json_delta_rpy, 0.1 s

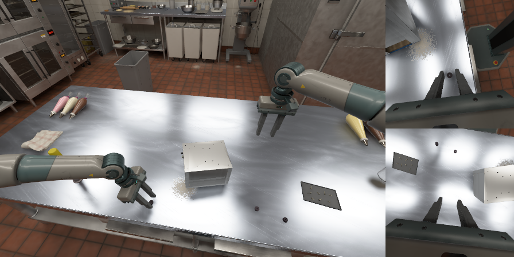R 679 -216 249, 0 0 -100, 1 100 0, 47. L 408 239 31, 0 -34 -94, -100 0 0, 36. Camera 137 14 751, 71 11 -69, 15 -99 0

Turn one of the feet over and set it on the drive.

{"left": {"position": {"x": -0.2, "y": 0.2, "z": -3.3}, "rotation": {"roll": -0.7, "pitch": 0.2, "yaw": 0.1}}}
